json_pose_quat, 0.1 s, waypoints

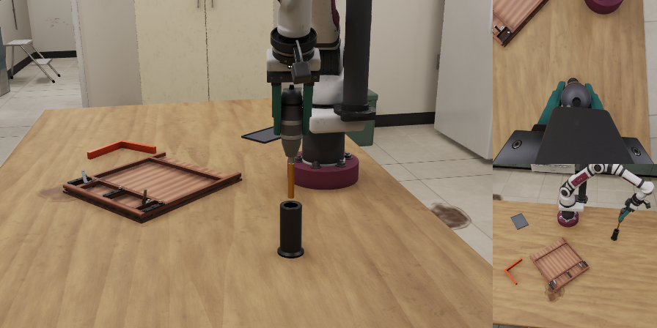R 157 361 993, -6 -35 -94, -99 17 0, 35. Camera 360 1285 1254, -13 -94 -33, -99 14 -2
{"arm": {"position": [0.157, 0.361, 0.993], "rotation": [0.136, 0.634, -0.752, 0.116], "gripper": 0.035}}

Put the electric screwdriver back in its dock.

{"arm": {"position": [0.156, 0.361, 0.983], "gripper": 0.001}}
